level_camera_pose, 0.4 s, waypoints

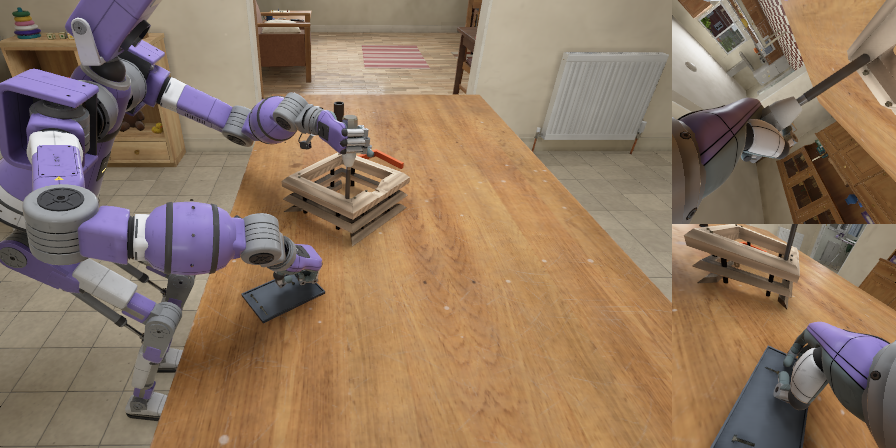R -86 620 704, -19 97 18, 80 5 59, 3, tips 18 34 106, 18 60 108, 6 44 74, -10 40 66. L 94 388 905, 100 7 4, -4 -3 100, 0, tips 35 -64 103, 20 -37 68, 5 -36 68, -9 -33 63. Base. Camera 638, 0 56 83, 100 -1 0
R479655426481597518580505559003t500500500i500500500m500500500r500500500 L524597476600507504496497600000t500500500i500500500m500500500r500500500 B500500500

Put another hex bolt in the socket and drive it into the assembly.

R477659428480597517576505564003i500500501 L524598476600507504496496600000t498498499i501492489m500491490r499490489
